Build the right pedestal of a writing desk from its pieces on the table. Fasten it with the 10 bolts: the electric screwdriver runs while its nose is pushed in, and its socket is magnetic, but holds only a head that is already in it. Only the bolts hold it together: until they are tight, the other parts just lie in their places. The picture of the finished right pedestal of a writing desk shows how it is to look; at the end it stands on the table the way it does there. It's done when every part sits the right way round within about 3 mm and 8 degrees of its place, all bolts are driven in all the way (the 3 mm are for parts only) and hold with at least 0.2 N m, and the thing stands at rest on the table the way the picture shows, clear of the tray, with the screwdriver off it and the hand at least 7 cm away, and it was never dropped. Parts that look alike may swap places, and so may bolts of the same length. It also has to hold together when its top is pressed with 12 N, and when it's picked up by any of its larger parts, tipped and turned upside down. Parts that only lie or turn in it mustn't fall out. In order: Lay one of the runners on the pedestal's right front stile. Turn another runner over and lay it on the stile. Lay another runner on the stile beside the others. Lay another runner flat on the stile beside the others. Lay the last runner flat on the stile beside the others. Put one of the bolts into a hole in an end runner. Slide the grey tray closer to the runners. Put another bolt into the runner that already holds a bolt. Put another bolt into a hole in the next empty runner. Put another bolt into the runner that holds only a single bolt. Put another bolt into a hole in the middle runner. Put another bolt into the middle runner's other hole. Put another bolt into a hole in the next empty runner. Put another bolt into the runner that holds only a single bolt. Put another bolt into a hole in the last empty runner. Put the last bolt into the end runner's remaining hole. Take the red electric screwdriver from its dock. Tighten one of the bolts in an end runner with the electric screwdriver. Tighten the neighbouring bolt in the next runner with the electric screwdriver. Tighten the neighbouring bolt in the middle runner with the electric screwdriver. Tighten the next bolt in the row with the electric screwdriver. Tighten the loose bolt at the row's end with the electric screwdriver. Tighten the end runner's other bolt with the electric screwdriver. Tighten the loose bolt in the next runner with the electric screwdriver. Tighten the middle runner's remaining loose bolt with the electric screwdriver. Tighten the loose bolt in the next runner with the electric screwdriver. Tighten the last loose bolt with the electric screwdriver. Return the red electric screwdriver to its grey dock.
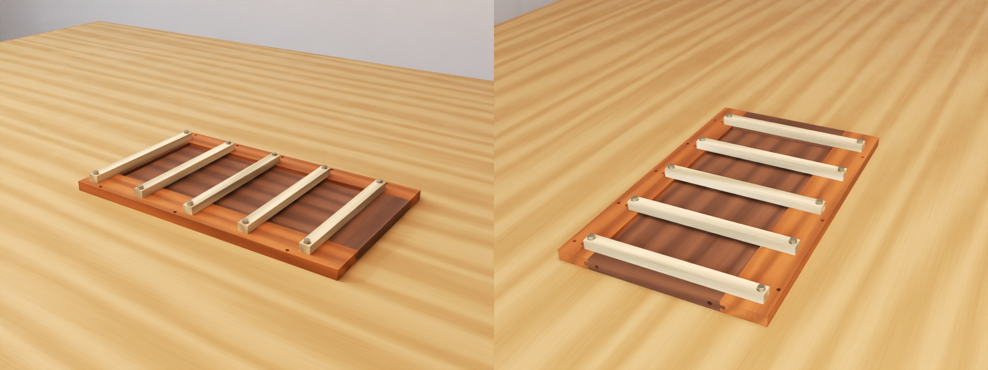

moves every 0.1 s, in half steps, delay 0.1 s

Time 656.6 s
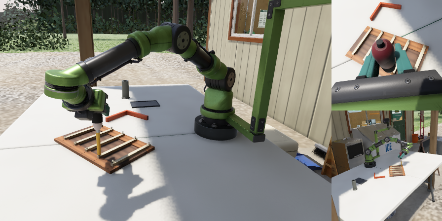C519 R454558413507554584600500492035e507506414

R502506500
R502506500
hold
hold
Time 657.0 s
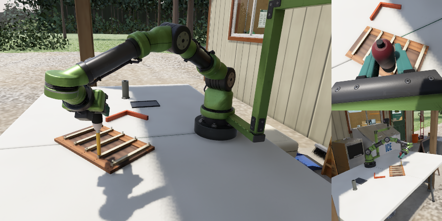C519 R454558413507554584600500492035e507506414

hold
hold
R502506500
hold
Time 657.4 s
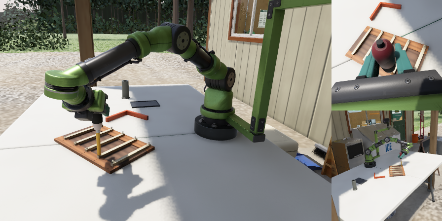C519 R454558413507554584600500492035e506506414

hold
R500506500
hold
R502506500
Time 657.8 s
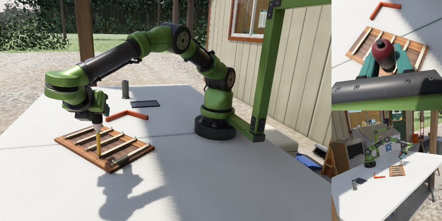C519 R454559413507554584600500492035e506506414

R502506500
hold
hold
hold
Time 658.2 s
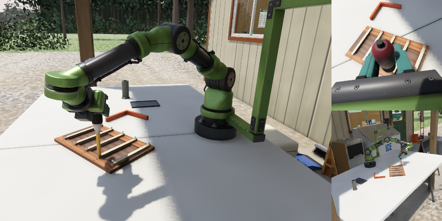C519 R454559413507554584600500492035e506506414

R502506500
hold
hold
R500506500
